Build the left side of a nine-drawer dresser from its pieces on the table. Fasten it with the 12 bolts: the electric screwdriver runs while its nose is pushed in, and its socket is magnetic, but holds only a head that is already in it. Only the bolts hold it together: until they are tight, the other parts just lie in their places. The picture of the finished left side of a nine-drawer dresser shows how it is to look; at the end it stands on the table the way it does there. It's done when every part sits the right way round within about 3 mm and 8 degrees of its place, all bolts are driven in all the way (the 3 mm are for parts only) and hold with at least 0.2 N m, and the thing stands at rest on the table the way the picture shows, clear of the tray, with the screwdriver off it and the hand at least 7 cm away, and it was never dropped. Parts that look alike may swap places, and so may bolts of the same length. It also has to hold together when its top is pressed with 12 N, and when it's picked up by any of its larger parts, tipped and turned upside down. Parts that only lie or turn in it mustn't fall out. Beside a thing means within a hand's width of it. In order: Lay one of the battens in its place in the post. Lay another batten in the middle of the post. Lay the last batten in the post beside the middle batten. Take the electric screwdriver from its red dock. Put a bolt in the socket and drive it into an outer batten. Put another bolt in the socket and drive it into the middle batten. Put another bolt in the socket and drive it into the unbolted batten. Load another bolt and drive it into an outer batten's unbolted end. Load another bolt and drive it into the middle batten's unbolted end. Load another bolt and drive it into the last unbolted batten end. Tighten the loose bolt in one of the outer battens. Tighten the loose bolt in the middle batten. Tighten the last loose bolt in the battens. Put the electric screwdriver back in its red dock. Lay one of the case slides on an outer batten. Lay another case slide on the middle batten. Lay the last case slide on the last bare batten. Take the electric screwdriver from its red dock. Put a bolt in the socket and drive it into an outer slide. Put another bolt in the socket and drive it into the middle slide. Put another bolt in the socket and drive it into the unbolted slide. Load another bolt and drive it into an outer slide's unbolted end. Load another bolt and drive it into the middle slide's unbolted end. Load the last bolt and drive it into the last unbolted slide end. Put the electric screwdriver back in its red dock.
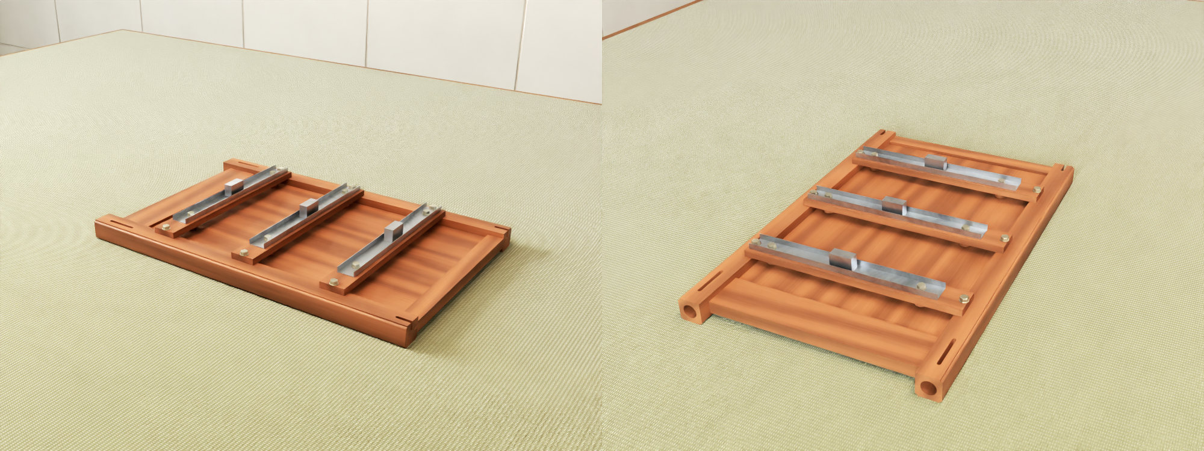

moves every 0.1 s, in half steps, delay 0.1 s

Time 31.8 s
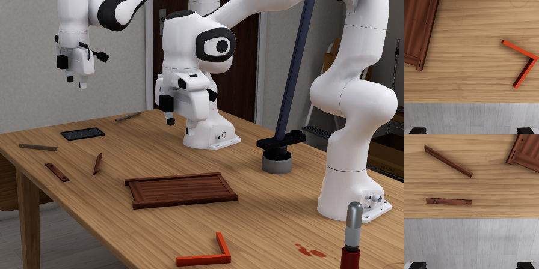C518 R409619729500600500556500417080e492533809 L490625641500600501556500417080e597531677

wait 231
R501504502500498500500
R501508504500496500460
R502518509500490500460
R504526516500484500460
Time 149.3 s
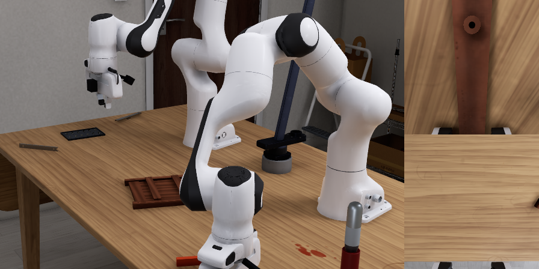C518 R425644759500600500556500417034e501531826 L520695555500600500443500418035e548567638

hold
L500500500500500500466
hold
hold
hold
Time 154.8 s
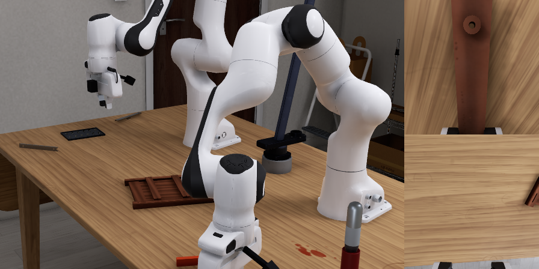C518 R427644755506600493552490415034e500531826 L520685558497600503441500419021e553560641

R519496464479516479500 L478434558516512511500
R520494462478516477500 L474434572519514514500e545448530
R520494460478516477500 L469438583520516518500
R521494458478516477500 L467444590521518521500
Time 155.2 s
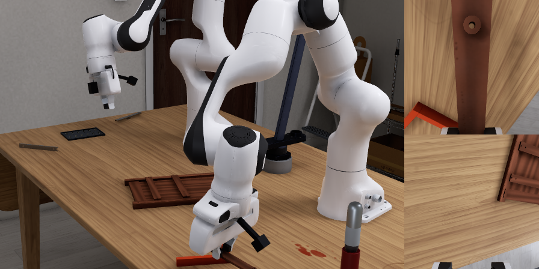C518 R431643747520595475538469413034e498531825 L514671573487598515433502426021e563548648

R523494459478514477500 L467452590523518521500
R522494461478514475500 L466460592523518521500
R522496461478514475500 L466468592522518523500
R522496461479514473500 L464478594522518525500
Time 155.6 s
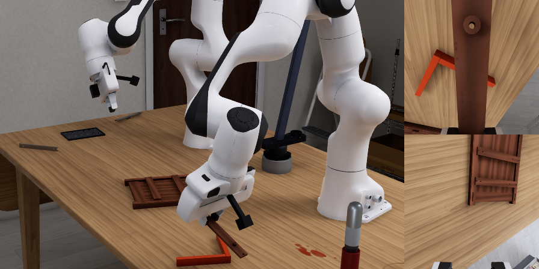C518 R436641738533585458522450416034e495531822 L507663593475591532423501436021e573541652

R522498461481512471500 L465486596521518527500
R520496462481512471500 L465492596521516529500
R522498463481512471500 L467496597521516529500
R522498461481512471500 L464496598519516529500
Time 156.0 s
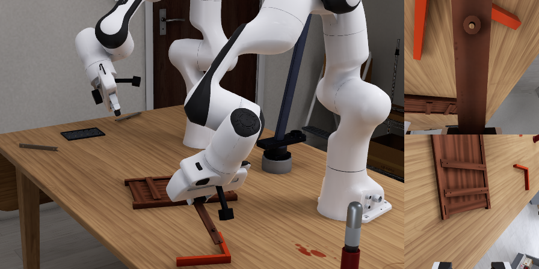C518 R441641730544570444502437423034e493532816 L499660613462579548416492446021e576539655

R520498460481510471500 L463492597519514529500
R520500460482510470500 L464490598518514530500
R520500462482508470500 L465488596517514532500
R522502463482508470500 L465486596516512532500
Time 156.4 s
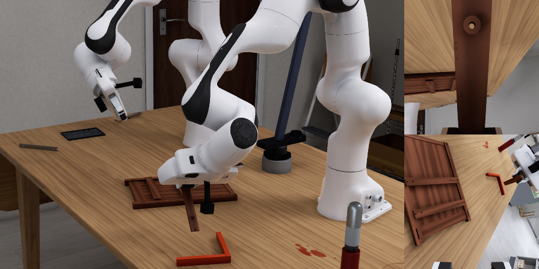C518 R446641721553551432482429432034e490534808 L492658634452563561414479454021e576538657

R522504463484508468500 L463482595516512532500
R522508463484506468500 L465476596517510532500
R520512462483504468500 L468472595517510532500
R520516462483504466500 L468470593515508534500
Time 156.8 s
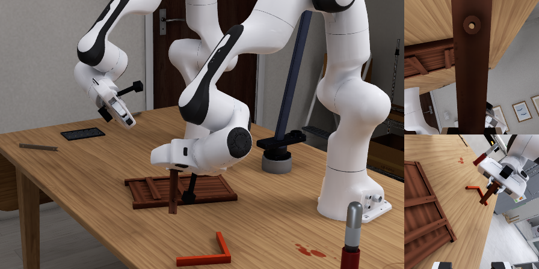C518 R450642713559530425462428442034e485537797 L485653654445544571417464457021e575538660

R520518462485504466500 L468470593515508534500
R520518462484504468500 L468470595515506534500
R522518461485502473500 L467470597515506534500
R524516461488502478500 L468472593513504533500e477508520
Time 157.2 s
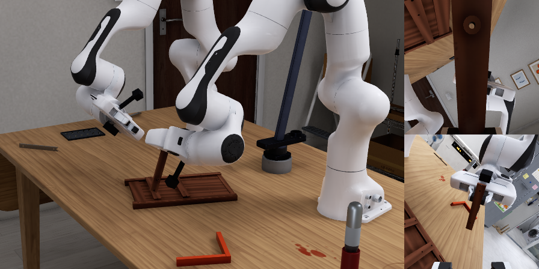C518 R454646704561508421445432451034e480544786 L478647674440522577426448457021e573539662

R528512462493500483500 L468472585512502531500
R527508466495500488500e502518471 L472478571511502526500
R521504473 L480484554508502521500
R514502481 L488488534506500514500
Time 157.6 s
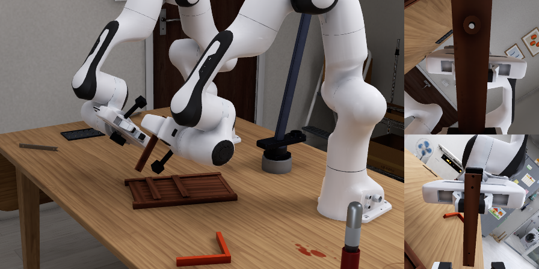C518 R460648697561499421439436454034e480548779 L472642690439505579436438454021e569540666

R509500490 L492492519504500507500
L496498507503500503500
hold
R500500500 L500500500
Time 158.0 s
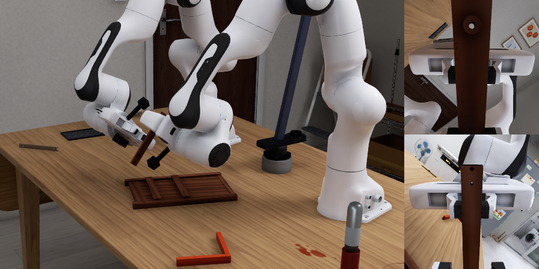C518 R461648696561499421439436454034e480548779 L471641692439500579439436453021e568541666

hold
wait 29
R504500495
R507500492
R513500483
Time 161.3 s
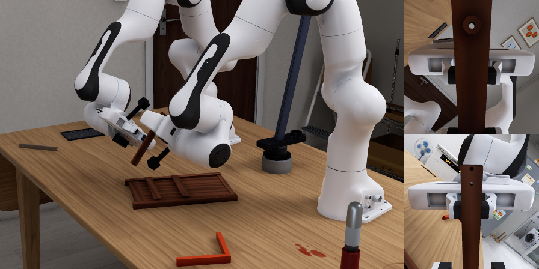C518 R462648695561499421439436454034e481548779 L471641692439500579439436453021e568541666

R517502478
R523502473502500499500
R521502473
R518500476
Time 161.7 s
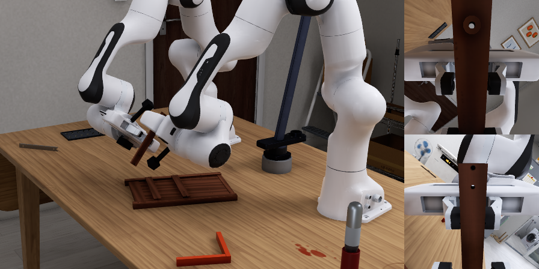C518 R466648690561499421439436453034e482549777 L471641692439500579439436453021e568541666

R513502483
R507500492
R504500495
hold
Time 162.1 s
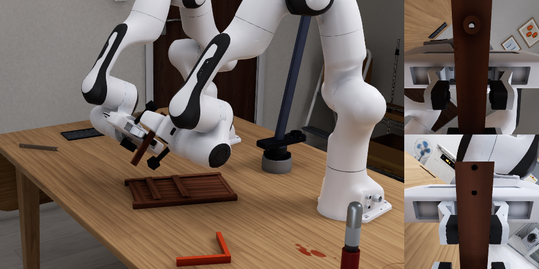C518 R468648687561500421439436453034e483549777 L471641692439500579439436453021e568541666

hold
R500500500500502500466
hold
hold
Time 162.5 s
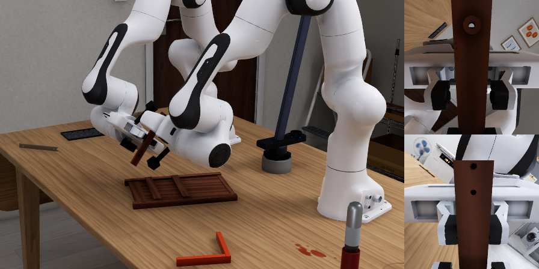C518 R468648687561500420438436453028e483549777 L471641692439500579439436453021e568541666

hold
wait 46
L498498499499500502514
hold
hold
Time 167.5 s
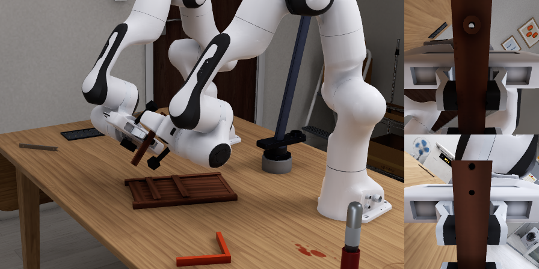C518 R467648687561500420438436454020e483549777 L471641692439500579439436453023e568541666

hold
L502502501
L502502499
L506500493
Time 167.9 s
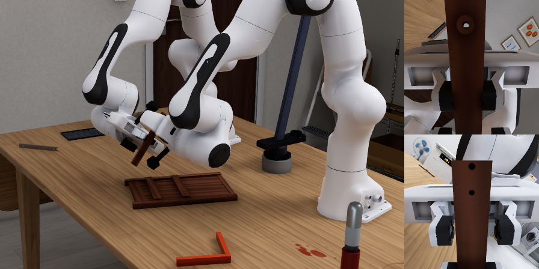C518 R468648687561500420438437453020e483549777 L471641692439500579439436453035e568541666

L513500485
R500500500499500502500 L520500475499500498500
R501500502500498506500 L530498461500500494500
R507504504500498513500 L538494449498500491521
